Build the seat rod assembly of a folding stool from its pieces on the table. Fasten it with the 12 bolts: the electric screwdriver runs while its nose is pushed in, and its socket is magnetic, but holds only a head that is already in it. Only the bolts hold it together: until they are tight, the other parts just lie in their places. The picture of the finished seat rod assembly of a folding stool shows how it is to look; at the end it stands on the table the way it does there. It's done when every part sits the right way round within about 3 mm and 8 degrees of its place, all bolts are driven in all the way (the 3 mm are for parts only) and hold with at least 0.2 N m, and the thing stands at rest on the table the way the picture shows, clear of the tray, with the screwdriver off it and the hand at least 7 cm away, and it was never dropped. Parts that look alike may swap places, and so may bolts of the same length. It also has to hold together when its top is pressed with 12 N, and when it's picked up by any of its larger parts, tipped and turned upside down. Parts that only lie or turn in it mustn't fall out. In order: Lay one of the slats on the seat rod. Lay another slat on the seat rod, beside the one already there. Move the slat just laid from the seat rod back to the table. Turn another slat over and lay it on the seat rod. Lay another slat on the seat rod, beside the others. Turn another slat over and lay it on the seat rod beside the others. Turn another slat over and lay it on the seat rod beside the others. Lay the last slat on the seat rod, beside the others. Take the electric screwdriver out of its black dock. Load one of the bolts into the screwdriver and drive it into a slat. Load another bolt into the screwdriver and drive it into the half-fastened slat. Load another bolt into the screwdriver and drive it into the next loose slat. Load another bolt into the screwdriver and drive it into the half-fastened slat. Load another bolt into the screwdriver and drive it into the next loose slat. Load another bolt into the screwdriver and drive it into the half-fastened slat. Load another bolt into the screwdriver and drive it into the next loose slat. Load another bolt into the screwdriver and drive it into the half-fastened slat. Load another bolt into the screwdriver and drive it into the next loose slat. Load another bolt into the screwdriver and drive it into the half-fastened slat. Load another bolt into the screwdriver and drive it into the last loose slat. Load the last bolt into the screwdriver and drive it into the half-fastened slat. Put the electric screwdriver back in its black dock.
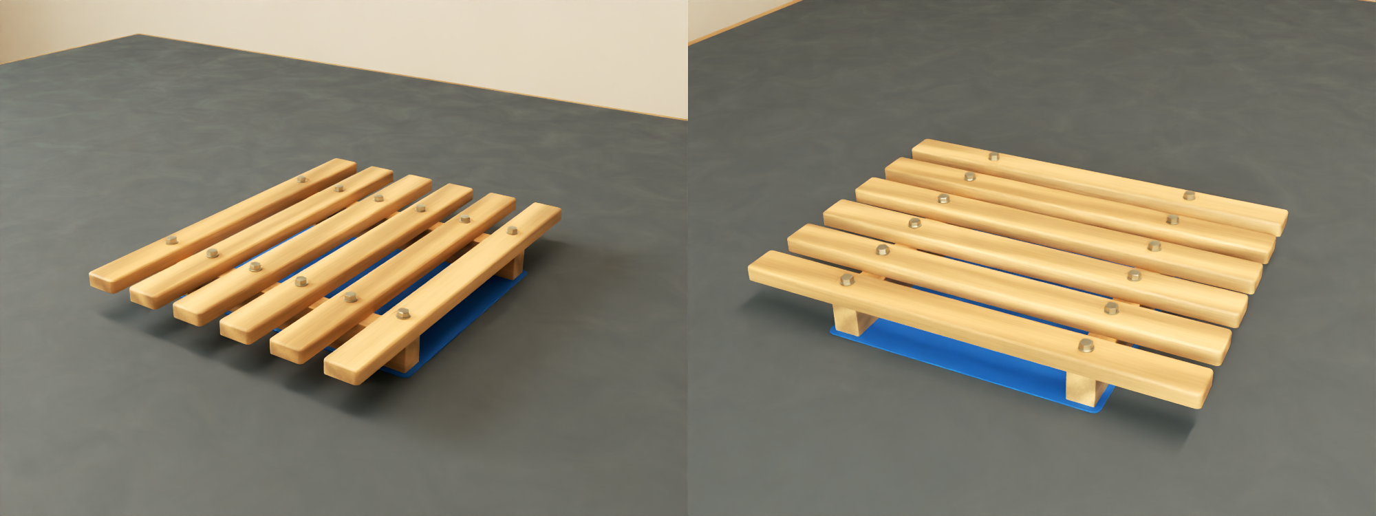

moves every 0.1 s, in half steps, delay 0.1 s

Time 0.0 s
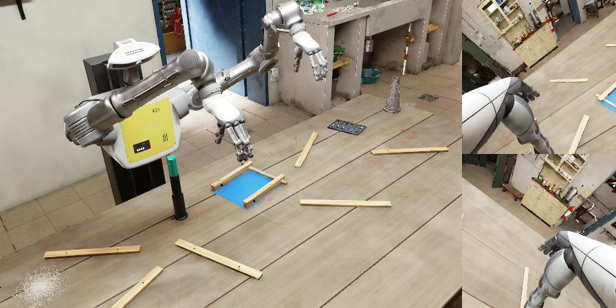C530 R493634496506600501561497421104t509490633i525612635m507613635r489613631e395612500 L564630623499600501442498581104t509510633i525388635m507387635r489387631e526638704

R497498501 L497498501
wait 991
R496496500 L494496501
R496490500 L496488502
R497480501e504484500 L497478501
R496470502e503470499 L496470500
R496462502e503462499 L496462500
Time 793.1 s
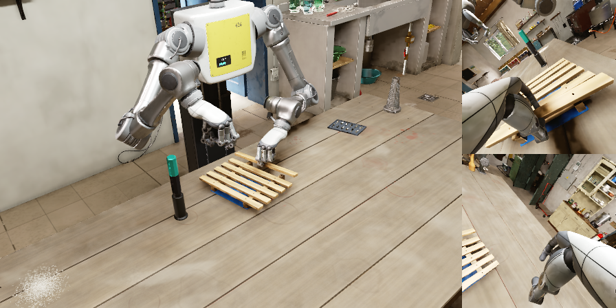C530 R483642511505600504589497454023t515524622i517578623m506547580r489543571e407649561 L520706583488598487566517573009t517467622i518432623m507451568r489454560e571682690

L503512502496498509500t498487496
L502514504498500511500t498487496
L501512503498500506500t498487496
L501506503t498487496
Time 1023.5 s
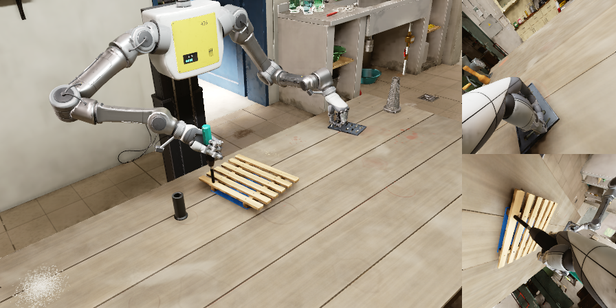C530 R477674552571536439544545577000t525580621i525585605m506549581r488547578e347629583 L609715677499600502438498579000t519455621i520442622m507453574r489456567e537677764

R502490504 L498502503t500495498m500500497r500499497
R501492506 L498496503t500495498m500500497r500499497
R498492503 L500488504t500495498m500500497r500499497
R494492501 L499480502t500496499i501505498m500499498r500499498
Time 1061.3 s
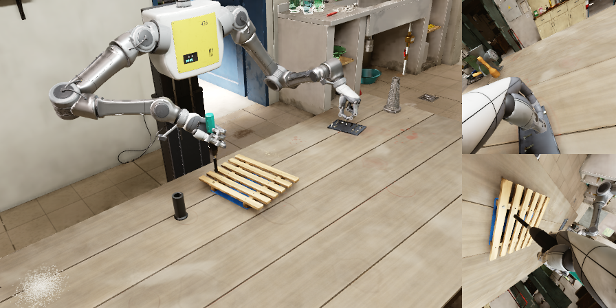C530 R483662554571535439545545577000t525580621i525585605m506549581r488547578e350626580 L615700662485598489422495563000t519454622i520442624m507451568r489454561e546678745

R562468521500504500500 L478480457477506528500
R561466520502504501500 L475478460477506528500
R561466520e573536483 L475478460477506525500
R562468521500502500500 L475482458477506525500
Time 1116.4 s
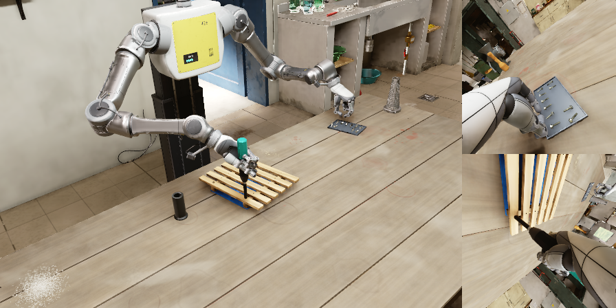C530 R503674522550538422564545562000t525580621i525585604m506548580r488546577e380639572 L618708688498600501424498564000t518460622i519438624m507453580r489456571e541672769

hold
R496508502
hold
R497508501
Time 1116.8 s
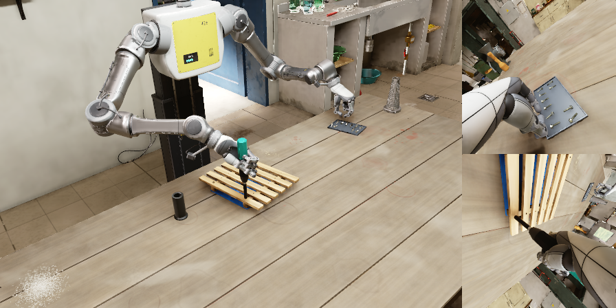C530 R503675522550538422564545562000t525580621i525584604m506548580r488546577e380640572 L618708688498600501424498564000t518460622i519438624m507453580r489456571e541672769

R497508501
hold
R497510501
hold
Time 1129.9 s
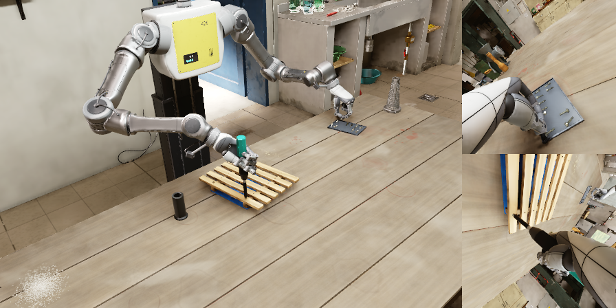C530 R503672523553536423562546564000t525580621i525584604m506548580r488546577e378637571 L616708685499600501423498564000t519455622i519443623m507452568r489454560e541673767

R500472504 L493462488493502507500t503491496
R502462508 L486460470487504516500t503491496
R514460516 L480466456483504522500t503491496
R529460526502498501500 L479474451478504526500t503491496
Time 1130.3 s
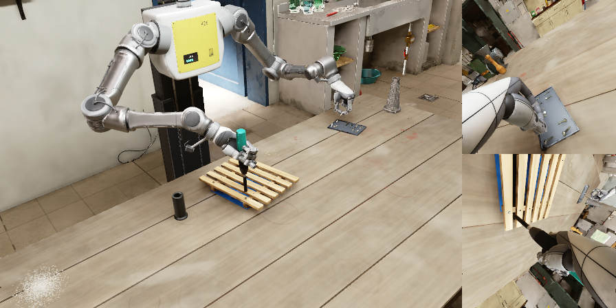C530 R504666523553536423562546564000t525580621i525584604m506548580r488546577e378634570 L614701680491599495424497565000t519455622i519443623m507452568r489454560e544672766

R542462534e538506493 L479478448477506528500t503491496
R546466536502498501500 L479480448477506528500t503491496
R549468539500498500500 L479480448478506526500t503491496
R548468540500498500500 L477480447478506526500t503491496
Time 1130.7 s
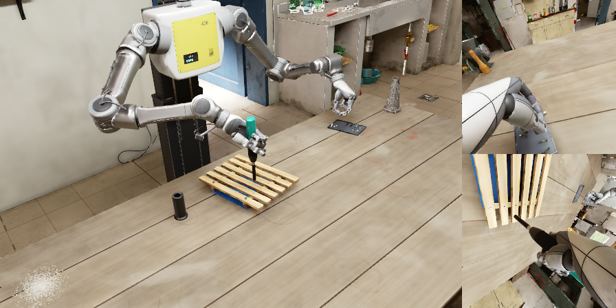C530 R513658530554536424560546565000t525580621i525584604m506548580r488546577e385634568 L609697668470593480428492569000t519455622i520443623m507452568r489454560e548672760

R546470539 L477482447477506528500t503491496
R548470540503496499500 L480480447477506528500t503491496
R548470540 L480480447477506528500t503491496
R547470538502498501500 L478482445477504528500t503491496
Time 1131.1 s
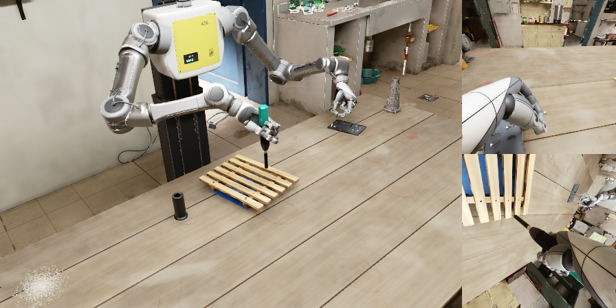C530 R525653539556536425559546566000t525580621i525584604m506548580r488546577e395635567 L603694655451581467434489574000t519455622i520443623m507452568r489454560e550673753

R546468536500498500500 L475482446478504526500t503491496
R546468536500496500500 L474482448478506526500t503491496
R544470538 L474484448478506526500t503491496
R546470539503498499500 L475484446478504526500t503491496
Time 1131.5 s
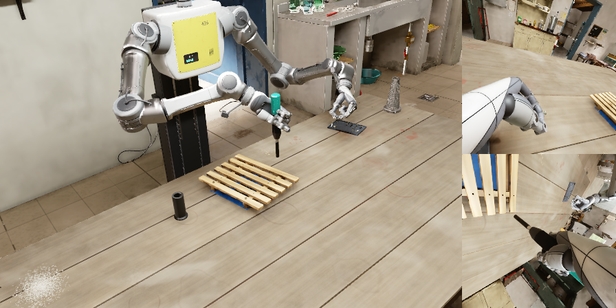C530 R534647545557536426558546567000t525580621i525584604m506548580r488546577e406634566 L598691643436565459438489578000t519455622i520443623m507452568r489454560e551674744

R544470538503498499500 L475484446478504526500t503491496e492514442
R543468540502498501500 L475480443477506528500t503491496
R543466540500496500500 L475482443477506528500t503491496
R546466539 L475484443478504526500t503491496
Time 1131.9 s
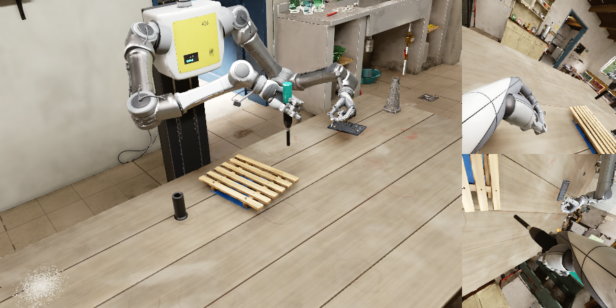C530 R546641555558536427557546568000t525580621i525584604m506548580r488546577e418633566 L591686629421540453445490583000t519455622i520443623m507452568r489454560e550677733

R546468539502498501500 L474484445478504526500t503491496
R546468539502498501500 L472484447478504526500t503491496
R544468538503496499500 L472484447478504526500t503491496
R542470539e554490516 L472484444478506526500t503491496
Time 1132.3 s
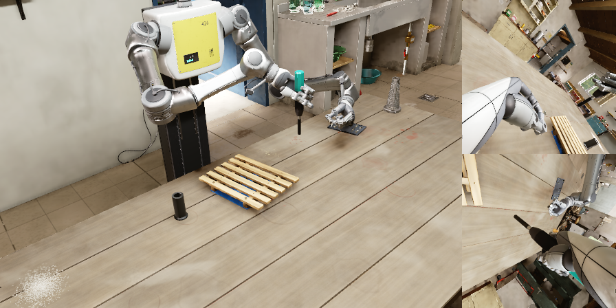C530 R557635563559536428556546569000t525580621i525584604m506548580r488546577e430629567 L585683616414515451450493586000t519455622i520443623m507452568r489454560e547678721

R542472539 L473484442478506526500t503491496
R546476536500498500500 L473484442478504526500t503491496
R547482538 L472484444481504526500t503491496
R549488539 L471484448482504524500t503491496
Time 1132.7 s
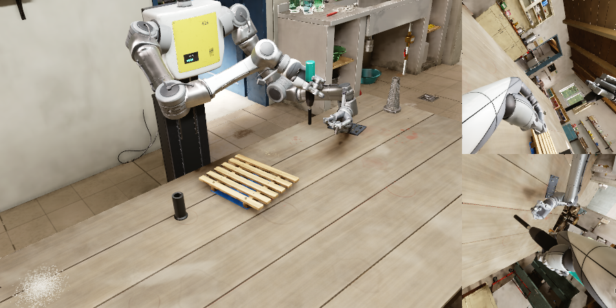C530 R567630571560536429555546570000t525580621i525584604m506548580r488546577e442626571 L579679603412489455455498589000t519455622i520443623m507452568r489454560e545677708

R546496539 L475488458484504521500t503491496
R543498540 L483490470489502514500t503491496
R537502535 L489492484494500506500t503491496
R531504529 L493496496499500502500t503491496
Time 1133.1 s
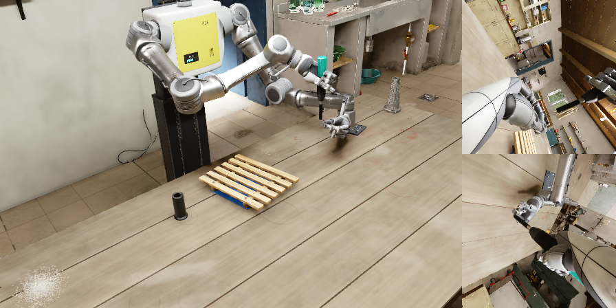C530 R577629578560536429555546570000t525580621i525584604m506548580r488546577e453625576 L575676595413473459457501590000t519455622i520443623m507452568r489454560e542676698

R519508519 Lt503491496
R506510509 Lt503491496
R498508503 Lt503491496
Lt503491496
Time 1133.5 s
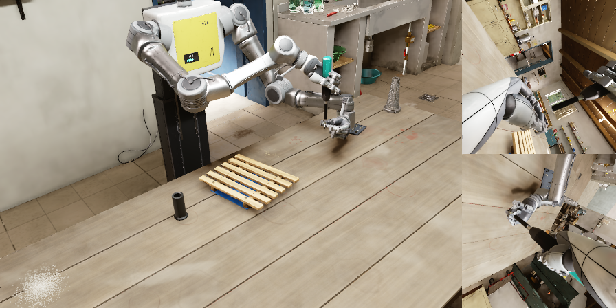C530 R582632582560536429555546570000t525580621i525584604m506548580r488546577e458626580 L575676594413472459457501590000t519455622i520443623m507452568r489454560e542675697

Lt503491496
Lt503491496
Lt503491496
R496496500 Lt503491496
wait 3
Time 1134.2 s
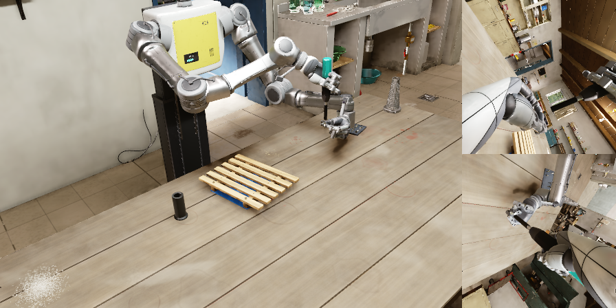C530 R582632582561536429555546570000t525580621i525584604m506548580r488546577e458626580 L575676594413472459457501590000t519455622i520443623m507452568r489454560e542675697

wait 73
R499498502502492501500
R501502503502480501500
R503502502502474501500
R505502503502472501500
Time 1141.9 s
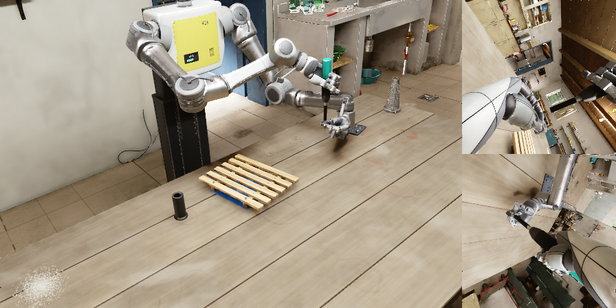C530 R583633582567536435548546575000t525580621i525584604m506548580r488546577e456625579 L575676594413472459457501590000t519455622i520443623m507452568r489454560e542675697

R505504503502472501500
R506506506502472501500
R504504505502478501500
R499502502
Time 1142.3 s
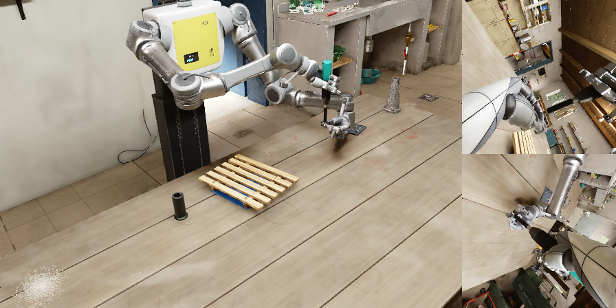C530 R586635584578537449532546583000t525580621i525584603m506548580r488546577e454621575 L575676594413472459457501590000t519455622i520443623m507452568r489454560e542675697

R497500501
R499500502
R501498506
R500498507
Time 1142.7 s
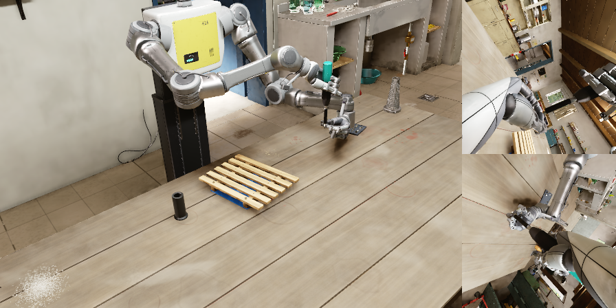C530 R586636584579537452530546584000t525580621i525584603m506548580r488546577e454620575 L575676594413472459457501590000t519455622i520443623m507452568r489454560e542675697

R497498508
R493496507
hold
R492496502
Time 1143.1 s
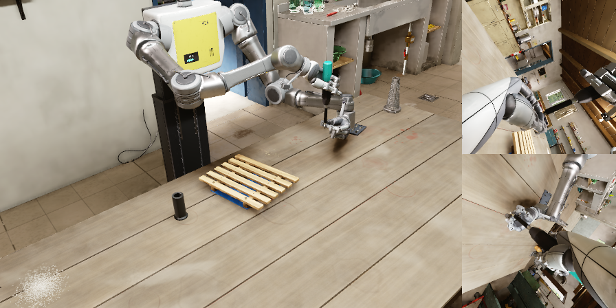C530 R586636585579537452530546584000t525580621i525584603m506548580r488546577e454620575 L575676594413472459457501590000t519455622i520443623m507452568r489454560e542675697

R490498501
R491498499
R493498496
R496498495
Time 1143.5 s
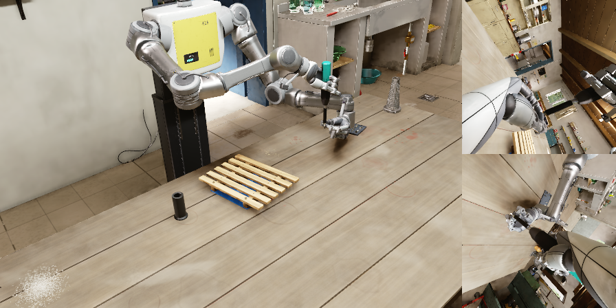C530 R585636585579537452530546584000t525580621i525584603m506548580r488546577e453620575 L575676594413472459457501590000t519455622i520443623m507452568r489454560e542675697

R499498497 L497496501
R502496501i500494498
R501496503
R500496504
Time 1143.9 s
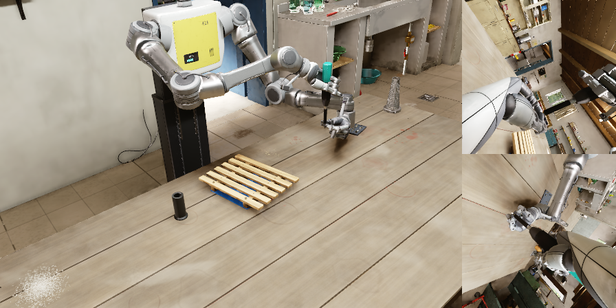C530 R586636584579537452530546584000t525580621i525584603m506548580r488546577e454620575 L575675594413472459457501590000t519455622i520443623m507452568r489454560e542675697

R498496506
R496496507
R493496503502498501500
R494496501502494501500
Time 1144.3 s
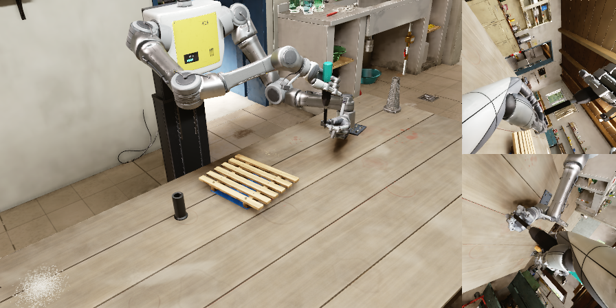C530 R586636585579537452529546584000t525580621i525584603m506548580r488546577e454620575 L575676594413472459457501590000t519455622i520443623m507452568r489454560e542675697

R497494501502490501500 Lt501491496
R500496500502486501500
R501496503502486501500
R501496503502486501500
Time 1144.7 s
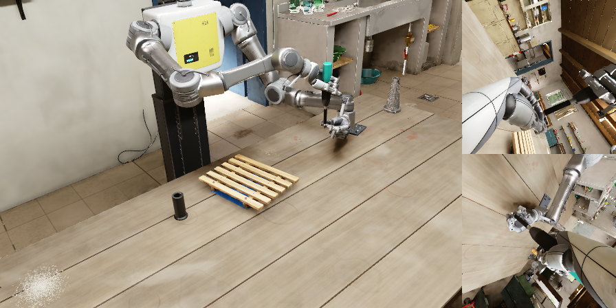C530 R587636585583537458522546586000t525580621i525584603m506548580r488546577e454618574 L575676594413472459457501590000t519455622i520443623m507452568r489454560e542675697

R499494502502496501500 Lt501491496
R493494500501512503500 Lt501491496
R487494499501522503500 Lt501491496
R486496496500526500500 Lt501491496
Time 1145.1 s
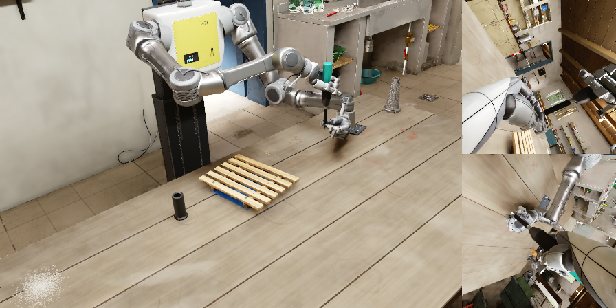C530 R587636585583537459522546586000t525580621i525584603m506548580r488546577e454617574 L575676594413472459457501590000t519455622i520443623m507452568r489454560e542675697

R487496494500526500500 Lt501491496
R488496497502524501500 Lt501491496
Lt501491496
R498496503502496501500 Lt501491496
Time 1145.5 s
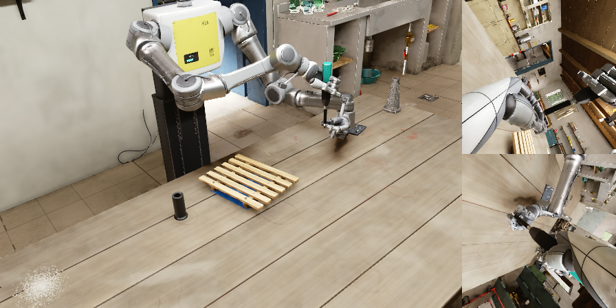C530 R585636583573537443539546580000t525580621i525584603m506548580r488546577e454622576 L575676594413472459457501590000t519455622i520443623m507452568r489454560e542675697

R500496504500490500500i499494498 Lt501491496
Lt501491496
R497496501502498501500 Lt501491496
Lt501491496
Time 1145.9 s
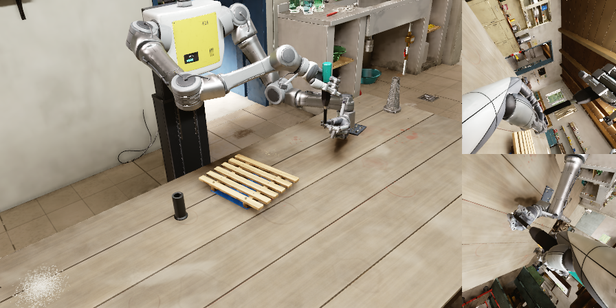C530 R585636584576537446535547581000t525580621i525584603m506548580r488546577e454622576 L575676594413472459457501590000t519455622i520443623m507452568r489454560e542675697

Lt501491496
Ri500494498 Lt501491496
Lt501491496
Lt501491496
Lt501491496
Lt501491496
Lt501491496
Lt501491496
Lt501491496
Lt501491496
Lt501491496
Lt501491496
Lt501491496
Lt501491496
Lt501491496
Lt501491496
Lt501491496
Lt501491496
Lt501491496
Lt501491496
Lt501491496
Lt501491496
Lt501491496
Lt501491496
Lt501491496
Lt501491496
Lt501491496
Lt501491496
Lt501491496
Lt501491496
Lt501491496
Lt501491496
Lt501491496
Lt501491496
Lt501491496
Lt501491496
Lt501491496
Lt501491496
Lt501491496
Lt501491496
Lt501491496
Lt501491496
Lt501491496
Lt501491496
Lt501491496
Lt501491496
Lt501491496
Lt501491496
Lt501491496
Lt501491496
Lt501491496
Lt501491496
Lt501491496
Lt501491496
Lt501491496
Lt501491496
Lt501491496
Lt501491496
Lt501491496
Lt501491496
Lt501491496
Lt501491496
Lt501491496
Lt501491496
Lt501491496
Lt501491496
Lt500491496
Lt500491496
Lt500491496
Lt500491496
Lt500491496
Lt500491496
Lt500491496
Lt500491496
Lt500491496
Lt500491496
Lt500491496
Lt500491496
Lt500491496
Lt500491496
Lt500491496
Lt500491496
Lt500491496
Lt500491496
Lt500491496
Lt500491496
Lt500491496
Lt500491496
Lt500491496
Lt500491496i502508496
Lt500491496
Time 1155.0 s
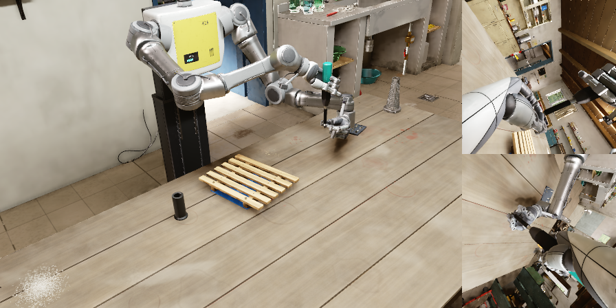C530 R585636584576537446535546581000t525580621i525584603m506548580r488546577e454621576 L575676594413472459457501590000t519455622i520443623m507452568r489454560e542675697

Lt500491496
Lt500491496
Lt500491496
Lt500491495
Lt500491495
Lt500491496
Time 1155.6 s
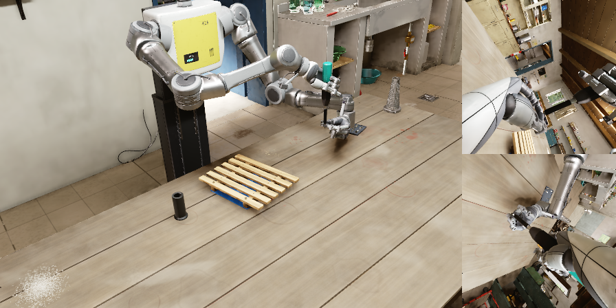C530 R585636584576537446535546581000t525580621i525584603m506548580r488546577e454621576 L575676594413472459457501590000t519455622i521443623m507452568r489454560e542675697

Lt500491496
Lt500491496
Lt500491496
Lt500491496
Lt500491496
Lt501491496
L497498501t500494497i500506497
Lt500498499i500502499
L497500501t500501500i500499500
L499502502
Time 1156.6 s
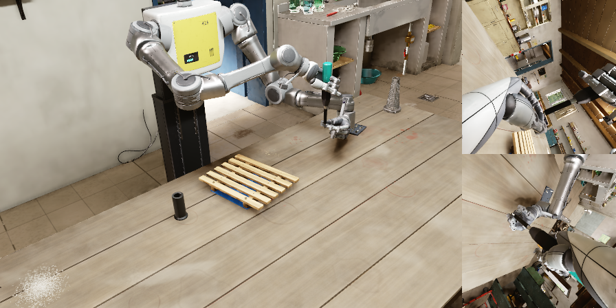C530 R585636584576537446535546581000t525580621i525584603m506548580r488546577e454621576 L575676594413472459457501590000t519456622i520443623m507452568r489454560e542675697

L499502502
L499502502
L501502503t500502500i500497500
Lt499506500i499494500m500501503r500501502
